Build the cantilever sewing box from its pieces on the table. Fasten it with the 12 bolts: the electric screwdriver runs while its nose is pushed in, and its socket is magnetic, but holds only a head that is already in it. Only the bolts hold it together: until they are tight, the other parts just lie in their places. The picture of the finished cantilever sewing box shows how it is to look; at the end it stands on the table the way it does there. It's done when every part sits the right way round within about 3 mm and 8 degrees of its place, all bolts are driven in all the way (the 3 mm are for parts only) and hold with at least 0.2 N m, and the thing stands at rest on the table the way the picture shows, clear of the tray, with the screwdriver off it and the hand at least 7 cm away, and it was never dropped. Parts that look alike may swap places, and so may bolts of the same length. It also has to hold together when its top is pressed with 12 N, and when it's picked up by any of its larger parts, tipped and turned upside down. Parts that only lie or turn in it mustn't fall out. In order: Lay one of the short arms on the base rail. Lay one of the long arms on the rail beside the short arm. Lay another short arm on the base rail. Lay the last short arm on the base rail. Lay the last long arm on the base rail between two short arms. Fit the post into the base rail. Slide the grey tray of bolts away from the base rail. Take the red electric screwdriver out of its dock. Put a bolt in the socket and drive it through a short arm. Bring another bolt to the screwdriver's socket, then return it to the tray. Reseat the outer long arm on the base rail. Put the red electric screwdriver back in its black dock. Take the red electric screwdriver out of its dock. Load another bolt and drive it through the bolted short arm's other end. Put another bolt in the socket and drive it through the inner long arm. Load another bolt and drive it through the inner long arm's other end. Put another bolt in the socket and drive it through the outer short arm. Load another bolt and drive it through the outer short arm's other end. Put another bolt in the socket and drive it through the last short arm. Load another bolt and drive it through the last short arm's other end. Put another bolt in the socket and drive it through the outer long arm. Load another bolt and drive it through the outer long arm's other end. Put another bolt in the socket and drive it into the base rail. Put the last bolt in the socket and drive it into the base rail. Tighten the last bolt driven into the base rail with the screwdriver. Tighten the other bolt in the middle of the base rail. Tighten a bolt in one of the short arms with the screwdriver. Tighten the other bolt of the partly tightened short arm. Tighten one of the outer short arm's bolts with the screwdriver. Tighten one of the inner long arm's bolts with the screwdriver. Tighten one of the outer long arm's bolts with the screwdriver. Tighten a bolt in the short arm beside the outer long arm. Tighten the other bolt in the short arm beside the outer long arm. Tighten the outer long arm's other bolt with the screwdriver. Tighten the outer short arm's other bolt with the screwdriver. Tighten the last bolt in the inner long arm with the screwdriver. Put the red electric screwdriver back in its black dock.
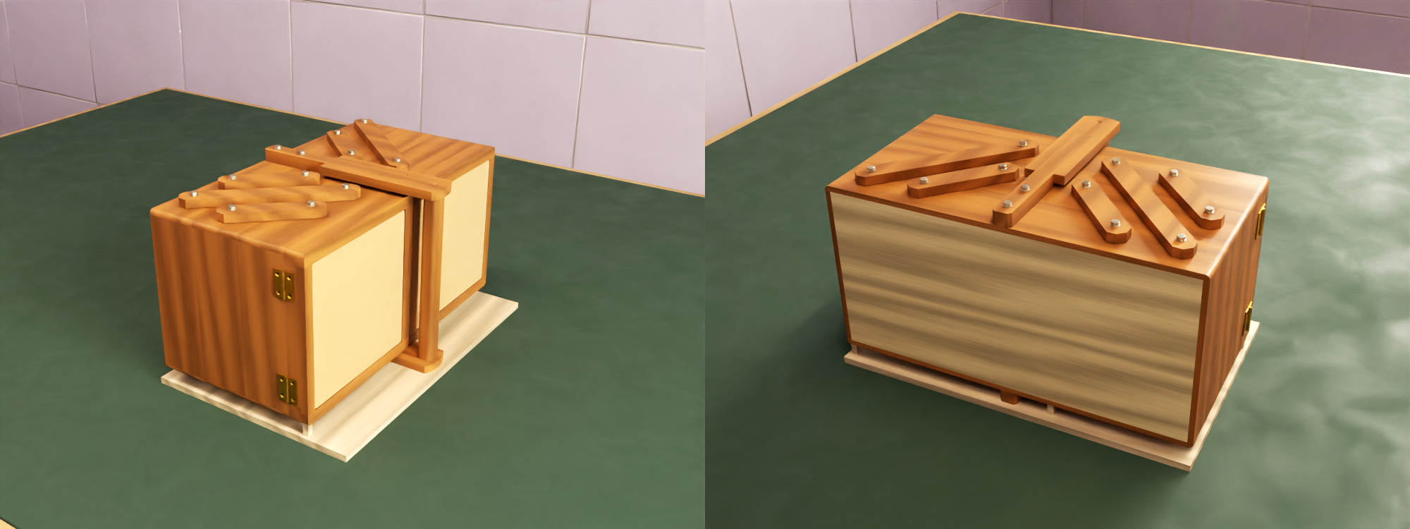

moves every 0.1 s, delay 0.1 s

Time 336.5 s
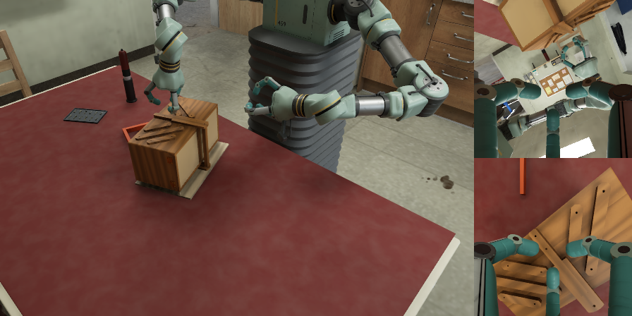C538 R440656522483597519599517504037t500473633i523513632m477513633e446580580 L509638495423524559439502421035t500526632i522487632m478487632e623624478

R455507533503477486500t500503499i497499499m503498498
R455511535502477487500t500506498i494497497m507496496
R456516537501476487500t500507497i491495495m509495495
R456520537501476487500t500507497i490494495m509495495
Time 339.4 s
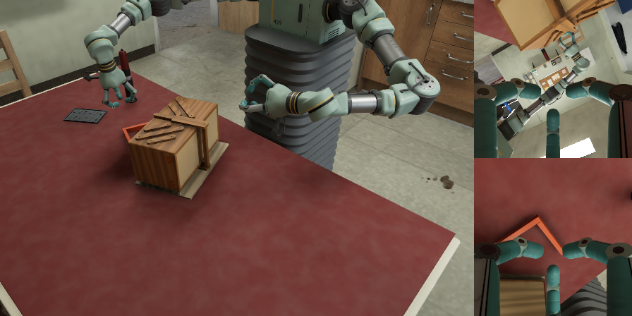C538 R390678567510598516557482580028t500478633i519511632m481511632e427598610 L504639500423524559439502421035t500526632i522487632m478487632e618624482

B497449501
B496443501
B496438500
B496433500
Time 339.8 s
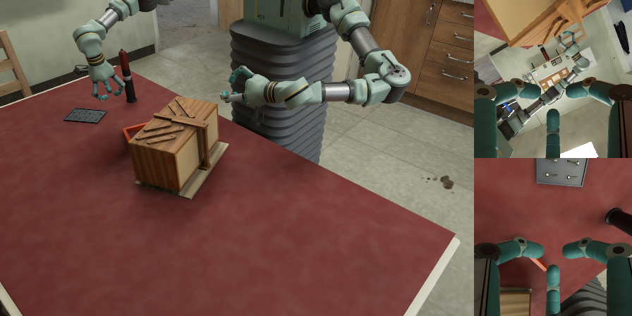C538 R375678583510598515557482580028t500478633i519511632m481511632e414598624 L489638516423524559439502420035t500526632i522487632m478487632e605624497

B496429500
B495426501
B495425500
B495424500
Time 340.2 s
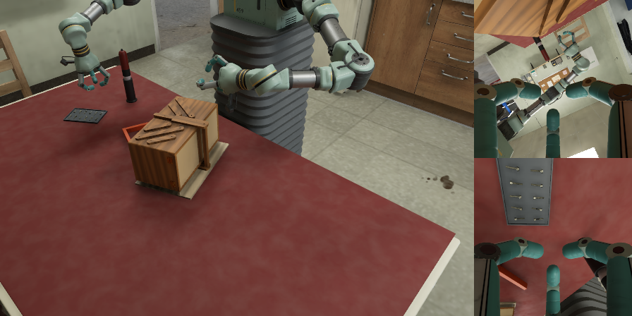C538 R356678603510598515557482580028t500478633i519511632m481511632e395598644 L470638537423524559440502420035t500526632i522487632m478487632e586624517

B495425500
B495427501
B496429501
B496432500
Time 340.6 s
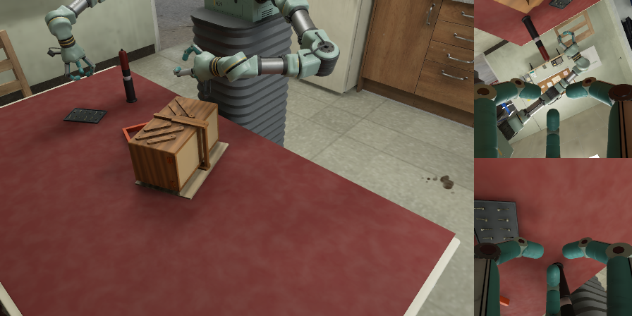C538 R335678625510598515557482580028t500478633i519511632m481511632e375598666 L449638559423524559440502420035t500526632i522487632m478487632e566624539

B496437500
B496443500
B497449501
B497456500
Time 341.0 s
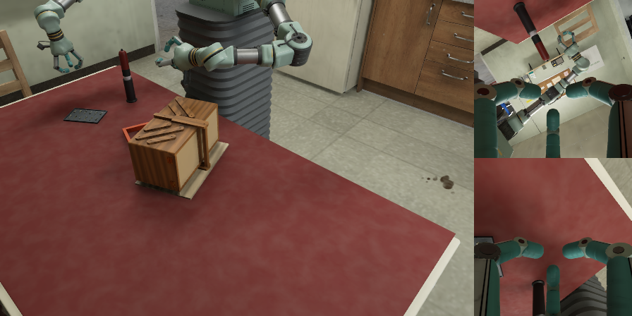C538 R318678643510598515557482580028t500478633i519511632m481511632e357598684 L432638577423525559440502420035t500526632i522487632m478487632e549624558

B498463500
B498471500
B499480500
B499490500
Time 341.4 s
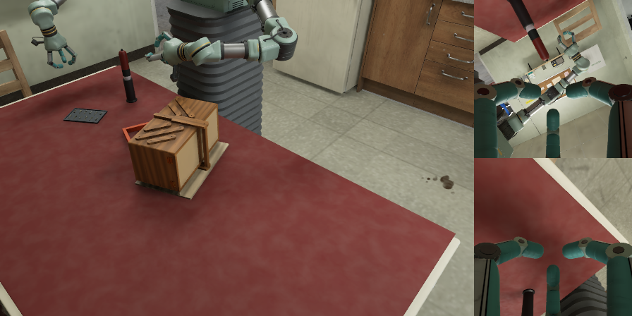C538 R309678653510598515557482580028t500478633i519511632m481511632e346598696 L423638587423525559440502420035t500526632i522487632m478487632e538624569

B500497504
B500500515
B500500531
B500500547
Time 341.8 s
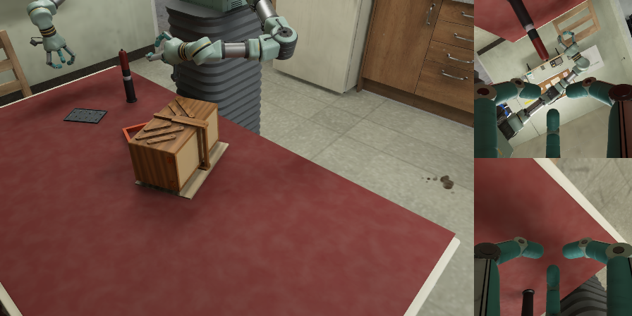C538 R309678650509598515555482582028t500478633i519511632m481511632e344598696 L425638587422524557442502419035t500526632i522487632m478487632e538624572

B500500560
B500500570
B500500576
B500500577
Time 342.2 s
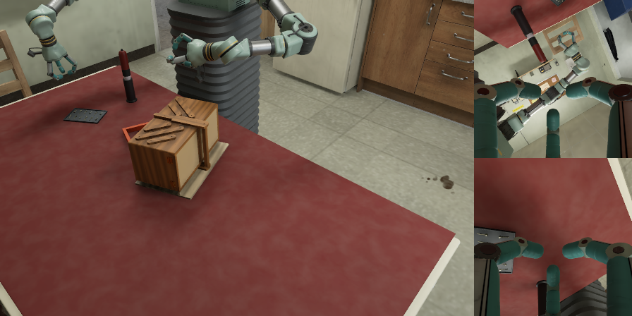C538 R319678622507598517540482590028t500478633i519511632m481511632e346598676 L444638580413524543456502410035t500526632i522487632m478487632e557624583

B500500573
B500500565
B500500554
B500500539
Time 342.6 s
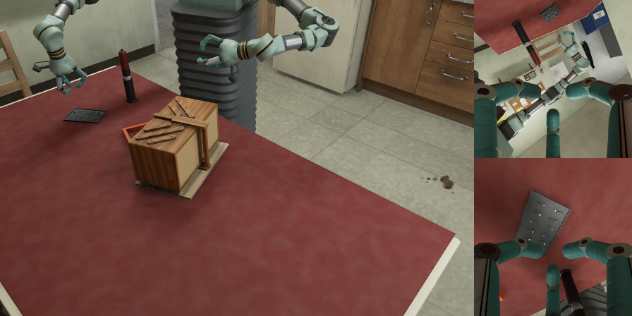C538 R337678593503598518522482596028t500478633i519511632m481511632e353598650 L468638575406524525475502403035t500526632i522487632m478487632e578624601

B500500523
hold
hold
hold
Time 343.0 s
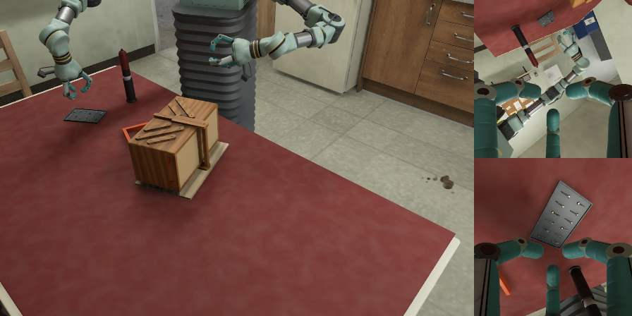C538 R344678585502598518517482597028t500478633i519511632m481511632e358598640 L475638575405524520480502402035t500526632i522487632m478487632e585624609

hold
hold
hold
hold
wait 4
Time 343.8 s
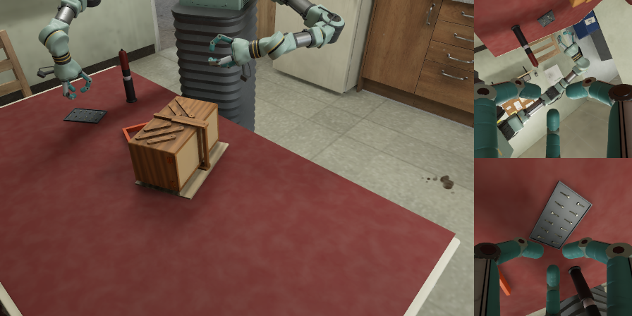C538 R343678585502598518517482597028t500478633i519511632m481511632e357598640 L475638575405524520480502402035t500526632i522487632m478487632e585624609

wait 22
R501503506
R500509512
R500521522
R501533533
R501542542
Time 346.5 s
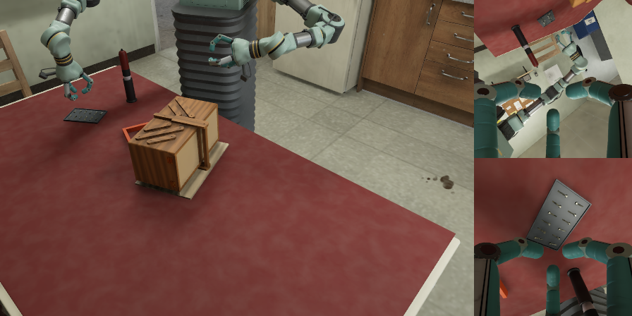C538 R343681588502598518517482597028t500478633i519511632m481511632e356598642 L475638575405524520480502402035t500526632i522487632m478487632e585624609

R501548547500501499500
R501548546
R502546541
R502539530
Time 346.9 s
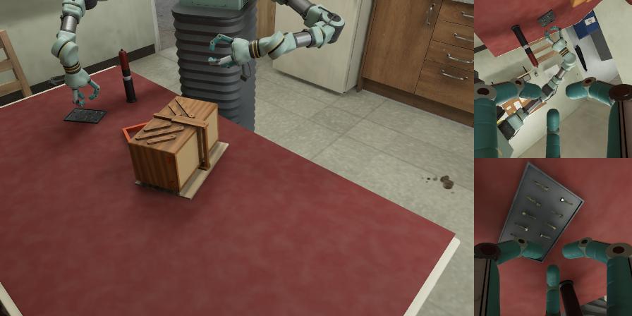C538 R344696601503598518517482597028t500478633i519511632m481511632e348603652 L475638575405524520480502402035t500526632i522487632m478487632e585624609

R502531520
R502522511
R501515506501500500500
R500509503
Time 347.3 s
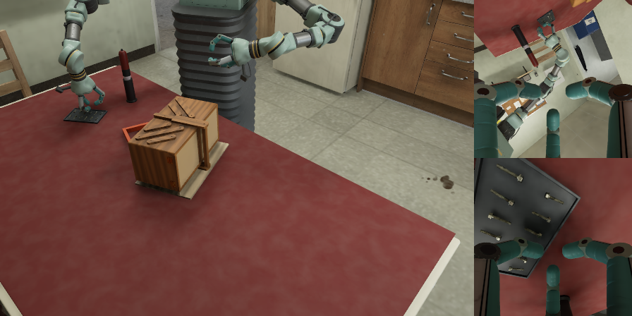C538 R344706607503598518517482597028t500478633i519511632m481511632e346610656 L475638575405524520480502402035t500526632i522487632m478487632e585624609

R501506503
R501503504
R501501505
R501500508
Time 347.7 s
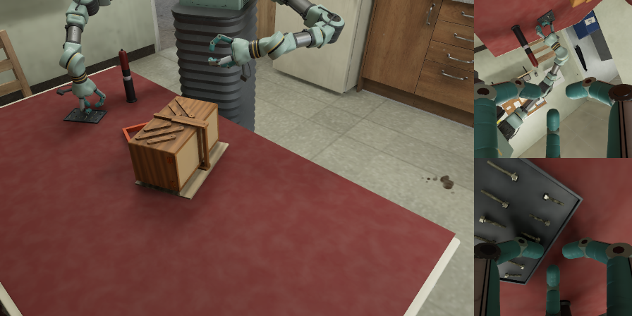C538 R344708608503598519517481597028t500478632i519511632m481511632e347611656 L475638575405524520480502402035t500526632i522487632m478487632e585624609

R501500511
R502500513
R502500514
R503500519
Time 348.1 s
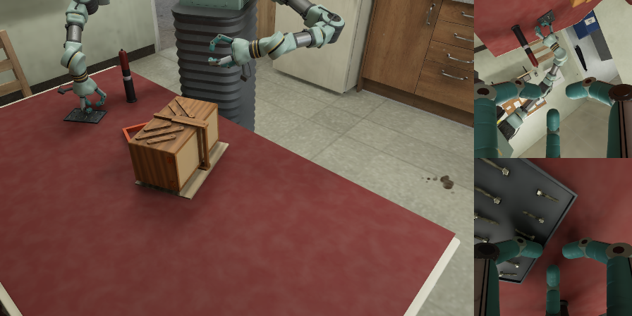C538 R345708610503598518517481597029t500476633i519511632m481511632e346611658 L475638575405524520480502402035t500526632i522487632m478487632e585624609

R504501524
R506502530t500506499
R506504534t500509498
R507505538t500512497
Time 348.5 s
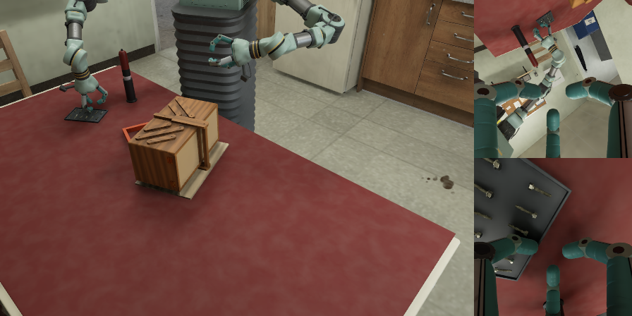C538 R346707614503598517517483597033t500471634i519511632m481511632e343609662 L475639575405524520480502402035t500526632i522487632m478487632e585624609

R506504537t500510497
R506503536t500508498
R506502535t500507498
R506502535
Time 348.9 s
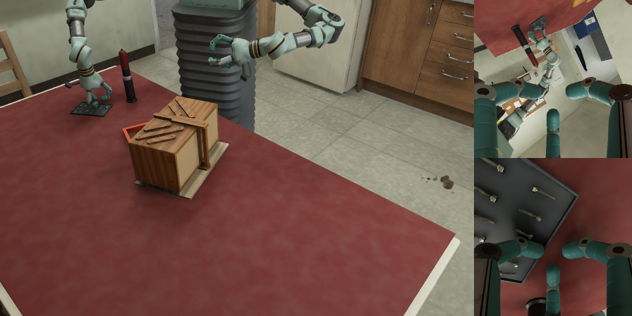C538 R347708623503598518517482597028t500478633i519511632m481511632e340608669 L475638575405524520480502402035t500526632i522487632m478487632e585624609

R505501536
R505501536
R505501536
R505501535t500504498
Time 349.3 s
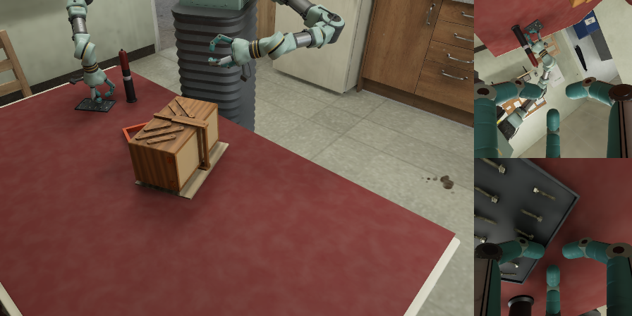C538 R349708632503598518517482597027t500479633i519511632m481511632e337607676 L475638575405524520480502402035t500526632i522487632m478487632e585624609

R505500535
R506500535
R506501535
R506500535t500503498
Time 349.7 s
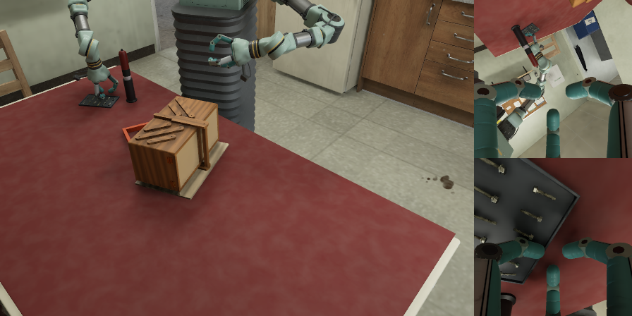C538 R351708642503598518517482597027t500479633i519511632m481511632e334606685 L475638575405524520480502402035t500526632i522487632m478487632e585624609

R506500535
R506500535
R505500535
R505500534t500504499
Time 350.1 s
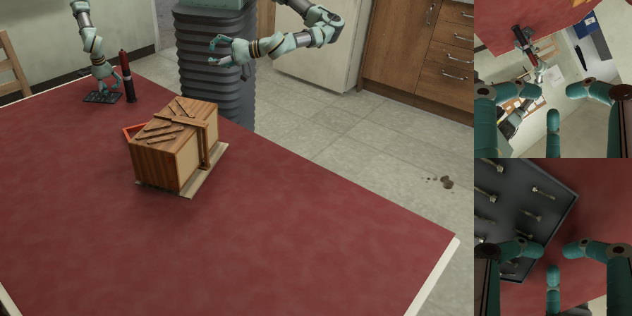C538 R352708650503598518517482597028t500478632i519511632m481511632e333605690 L475638575405524520480502402035t500526632i522487632m478487632e585624609

R505500534
R506501534e497496520
R506501536
R506501536
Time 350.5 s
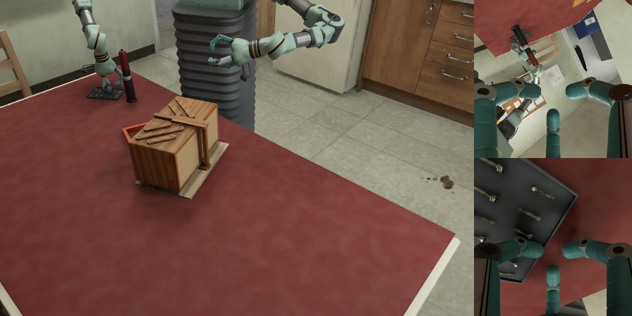C538 R353708658503598518517482597028t500478633i519511632m481511632e332605697 L475638575405524520480502402035t500526632i522487632m478487632e585624609

R506500536
R506500536
R506500536
R506501536
